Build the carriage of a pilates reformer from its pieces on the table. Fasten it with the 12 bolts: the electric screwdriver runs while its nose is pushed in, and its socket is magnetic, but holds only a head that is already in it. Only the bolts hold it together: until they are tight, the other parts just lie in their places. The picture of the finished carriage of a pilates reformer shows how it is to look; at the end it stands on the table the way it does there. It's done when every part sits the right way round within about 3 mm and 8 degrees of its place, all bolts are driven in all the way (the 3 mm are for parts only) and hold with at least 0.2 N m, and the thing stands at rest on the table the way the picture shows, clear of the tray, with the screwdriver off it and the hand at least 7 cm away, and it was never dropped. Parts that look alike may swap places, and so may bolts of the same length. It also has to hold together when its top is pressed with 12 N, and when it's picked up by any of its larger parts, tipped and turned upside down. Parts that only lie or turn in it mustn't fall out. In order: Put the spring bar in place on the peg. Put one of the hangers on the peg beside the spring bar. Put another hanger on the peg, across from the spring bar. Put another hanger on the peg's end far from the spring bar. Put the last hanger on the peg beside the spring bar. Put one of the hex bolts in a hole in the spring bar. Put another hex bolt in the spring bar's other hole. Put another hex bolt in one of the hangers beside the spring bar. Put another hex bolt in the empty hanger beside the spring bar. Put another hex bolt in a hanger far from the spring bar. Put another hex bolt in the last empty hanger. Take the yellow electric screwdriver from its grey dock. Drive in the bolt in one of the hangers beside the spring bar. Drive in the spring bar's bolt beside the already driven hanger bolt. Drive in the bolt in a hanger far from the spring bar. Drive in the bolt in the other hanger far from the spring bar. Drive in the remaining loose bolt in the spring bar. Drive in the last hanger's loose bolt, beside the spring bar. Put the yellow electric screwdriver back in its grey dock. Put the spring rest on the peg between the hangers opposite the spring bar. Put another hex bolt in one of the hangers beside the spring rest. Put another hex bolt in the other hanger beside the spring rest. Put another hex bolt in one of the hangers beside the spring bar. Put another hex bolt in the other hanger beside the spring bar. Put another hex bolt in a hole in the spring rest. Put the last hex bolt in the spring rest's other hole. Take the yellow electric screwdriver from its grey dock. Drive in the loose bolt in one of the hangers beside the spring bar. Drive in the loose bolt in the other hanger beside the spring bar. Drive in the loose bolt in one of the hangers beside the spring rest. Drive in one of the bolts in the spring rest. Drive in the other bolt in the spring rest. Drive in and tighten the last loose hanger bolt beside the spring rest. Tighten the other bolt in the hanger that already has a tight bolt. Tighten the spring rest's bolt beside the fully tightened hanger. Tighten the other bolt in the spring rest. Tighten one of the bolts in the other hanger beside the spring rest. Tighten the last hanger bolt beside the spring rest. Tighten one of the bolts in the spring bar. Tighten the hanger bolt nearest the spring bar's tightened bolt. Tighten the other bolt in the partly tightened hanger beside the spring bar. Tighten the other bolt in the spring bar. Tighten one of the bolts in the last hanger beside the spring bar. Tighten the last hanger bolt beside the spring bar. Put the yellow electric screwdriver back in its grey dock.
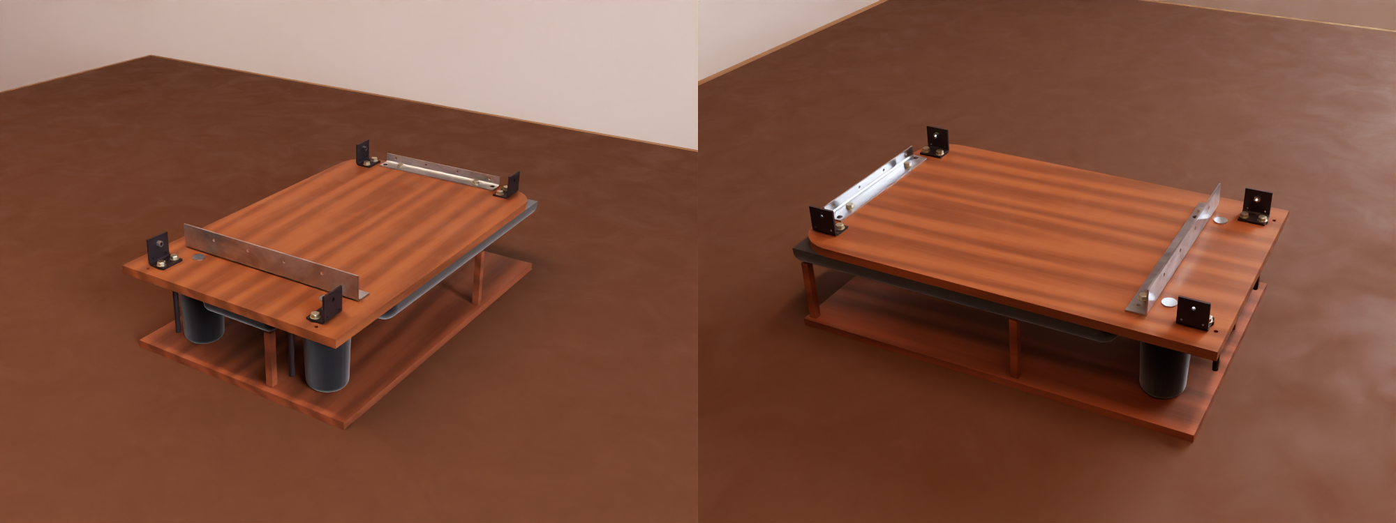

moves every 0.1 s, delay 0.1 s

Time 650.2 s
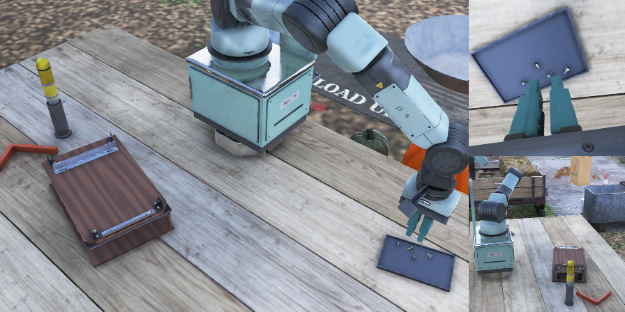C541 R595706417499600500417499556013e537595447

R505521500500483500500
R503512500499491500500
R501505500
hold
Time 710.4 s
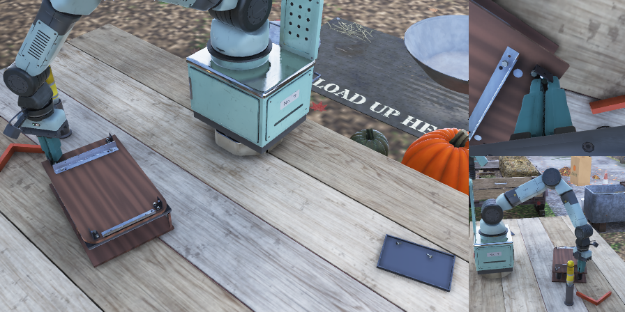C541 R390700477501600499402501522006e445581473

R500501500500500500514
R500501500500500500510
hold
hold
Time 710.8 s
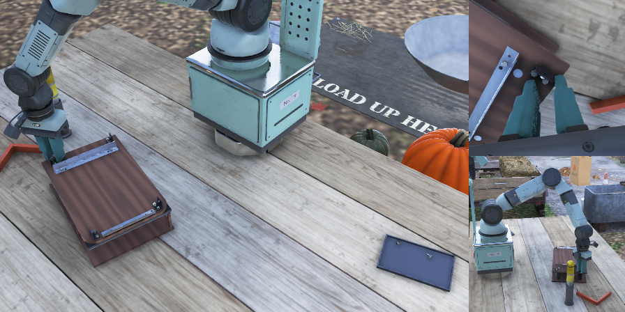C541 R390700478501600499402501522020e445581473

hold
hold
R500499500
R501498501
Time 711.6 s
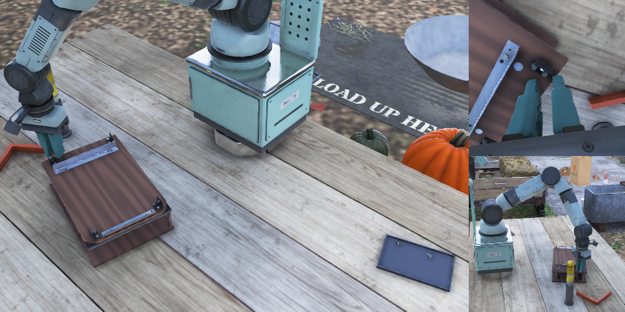C541 R391698479501600499402501522016e445579473

R501493505
hold
hold
hold
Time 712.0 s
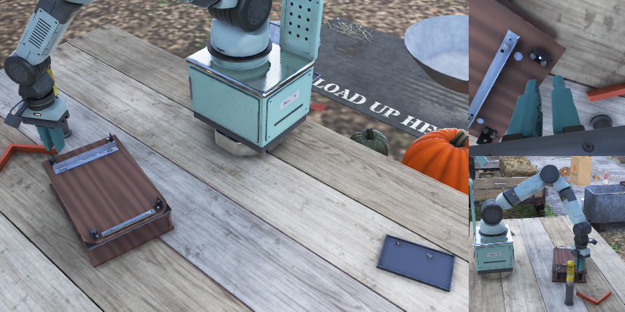C541 R391695481501600499402501522016e446577475

hold
Re498497505
hold
hold
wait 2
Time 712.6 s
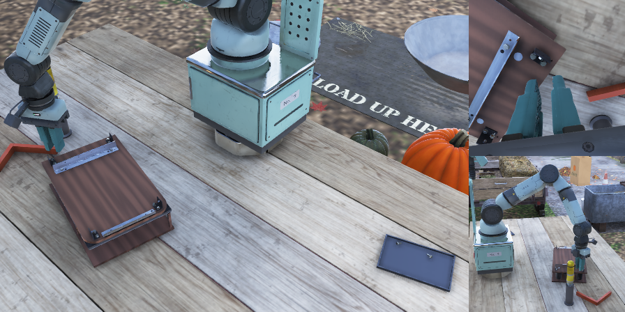C541 R391695481501600499402501522016e446576476

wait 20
R501499500
R501496499500499500500
R506493495500494500500
R514492487500486501500
R525493478499477501500
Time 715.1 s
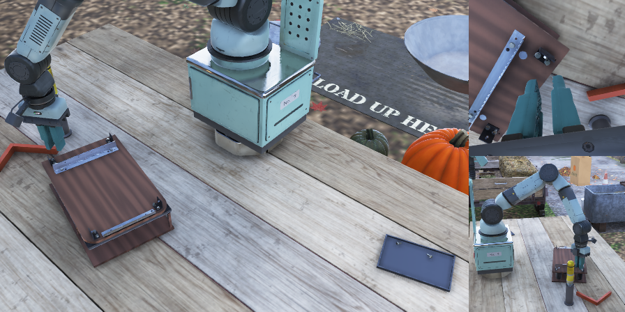C541 R393694479501600499401501517016e447575476

R533495471499468501500
R540497468500462501497
R543498468500460502507
R544498470500461502500
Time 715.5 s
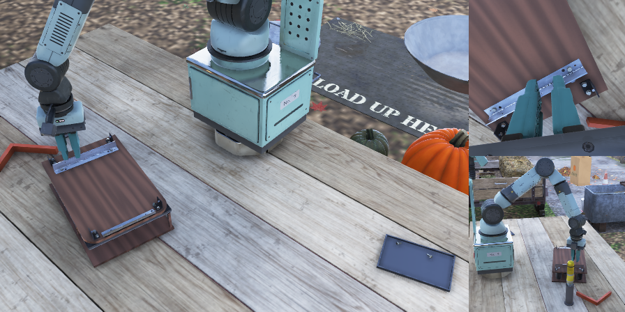C541 R407692468499600499404499470016e454568475

R545497472500460502500
R547497474500460502500
R548496475500460502500
R550497475501460502500
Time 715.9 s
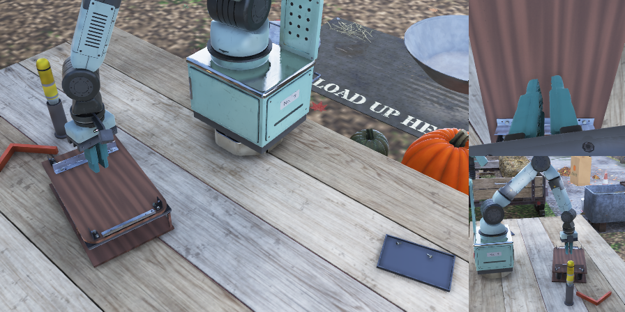C541 R426691456497600497436496423013e463561475

R549498477501461502500
R550499479501461503500
R550498481501461503500
R551498481501460503500
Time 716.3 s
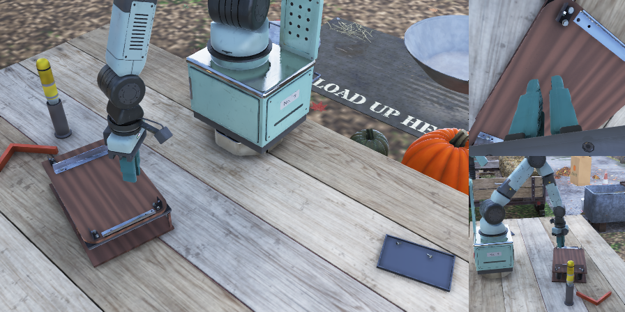C541 R446690447495600496487495401013e474557473

R551498481502460503500
R551500482502460503500
R552504483502460503500
R551506484502461503500
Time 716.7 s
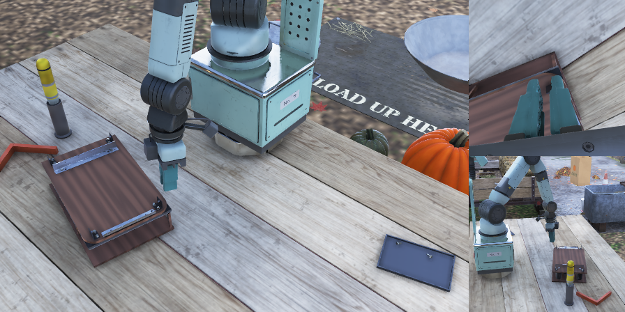C541 R467689440493600495543499410013e487555470

R552507484502460504500
R550507483502461504500
R552507483503460504500
R552507484503461504500
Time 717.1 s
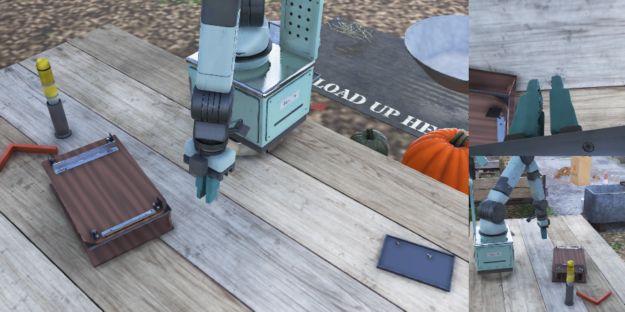C541 R488692433491599493585504447013e501557465

R554508485503460505500
R553509486503460505500
R553510487503460505500
R552511488503461505500
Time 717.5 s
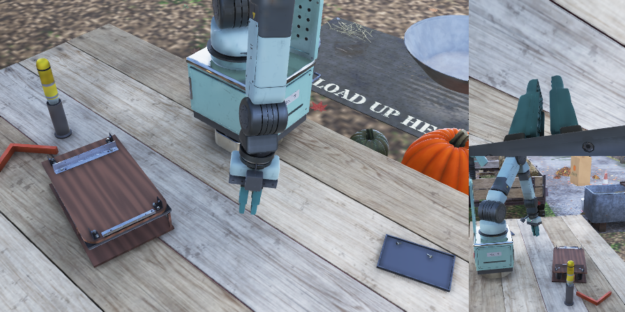C541 R509696427488599492599512501013e518561463

R552511489504461505500
R552511489504460505500
R551509491504461505500
R554509493504460506500
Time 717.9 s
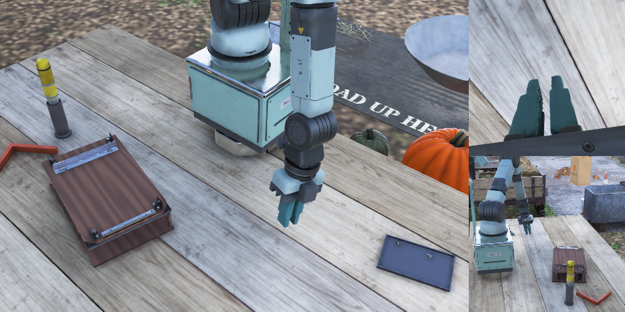C541 R531700423486598490582517555013e530567461

R554510495505461506500
R553511497505462506500
R553510498505461506500
R552510500505461506500
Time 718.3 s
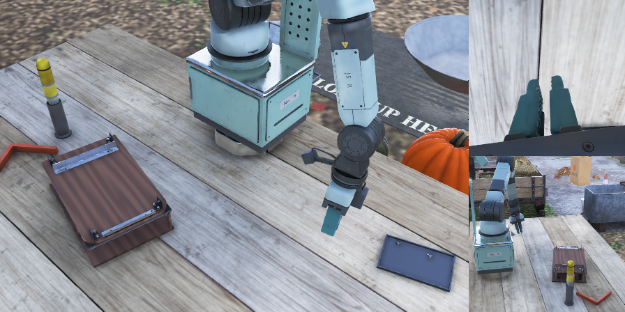C541 R553704421483598488538517591013e540574460

R552512502505462506500
R555513504505461506500
R554513505505461506500
R550512507506462506500
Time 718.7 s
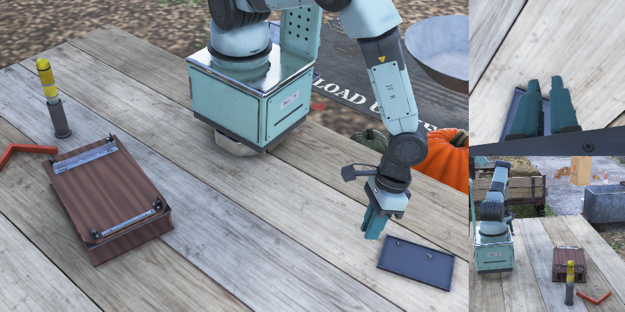C541 R575709422482597486483511598013e548583459

R546512509505466506500
R538510509504472505500
R526508507503481503500
R512505503502490502500
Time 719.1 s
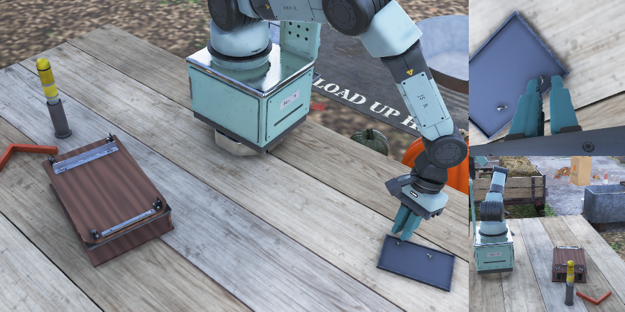C541 R592714425480597485441501581013e556593459

R504503501
hold
R500500500
hold
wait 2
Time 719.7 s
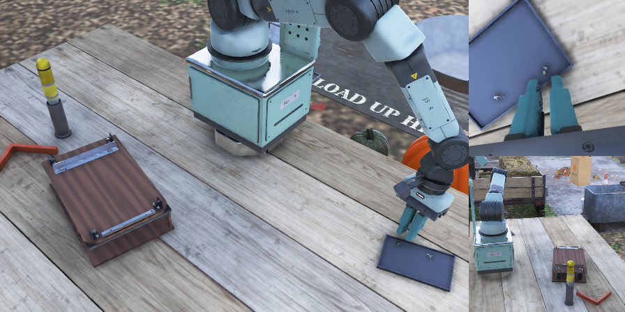C541 R594715426480597485437499578013e558596459

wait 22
R498500498
R495501496
R491502493
R488503491
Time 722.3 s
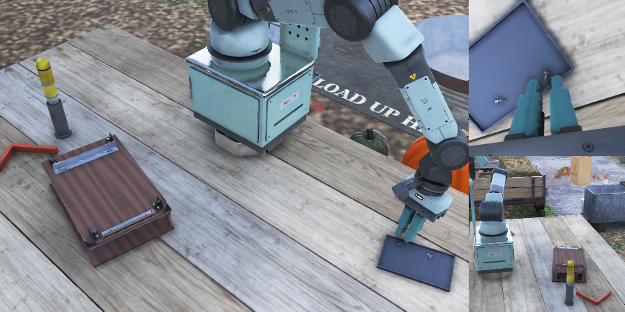C541 R593715425480597485437499578013e557596458

R487504491
R489505492
R493506494
R497506497
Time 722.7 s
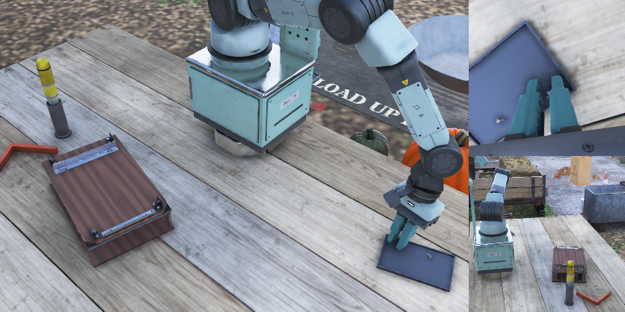C541 R588717421480597485437499578013e554596456

R499505500500499499487
hold
R500500500500500500500
hold
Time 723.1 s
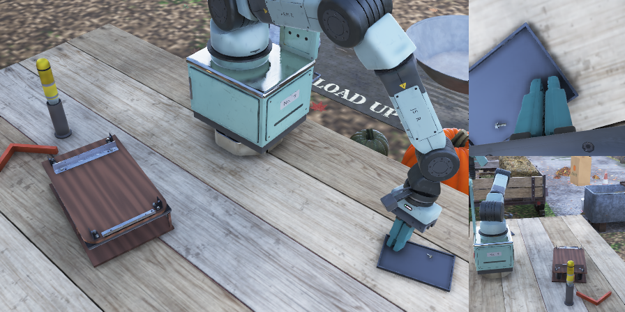C541 R587718421481597485437500577006e554597456

hold
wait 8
R499497500
R496493500499502499500
R487488498499509498500
